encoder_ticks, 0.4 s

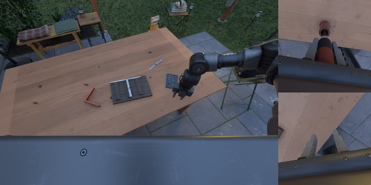R joints 84 35 -117 107 -62 -13 0, 450 -260 112, -1 0 -100, -34 -94 0, 40. L joints 71 114 -104 132 -61 -14 -57, 143 557 187, 0 0 -100, 34 -94 0, 32. Torso joints 829. Base. Head 0 60. Camera 116 0 748, 50 0 -87, 0 -100 0
3007,2450,720,3269,1340,1902,2047,40,2855,3342,867,3546,1356,1887,1403,32,829,0,0,2048,2047,2731

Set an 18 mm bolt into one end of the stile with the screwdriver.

3002,2449,719,3265,1344,1900,2043,40,2821,3388,1031,3600,1256,1975,1452,10,832,0,0,2048,2048,2730
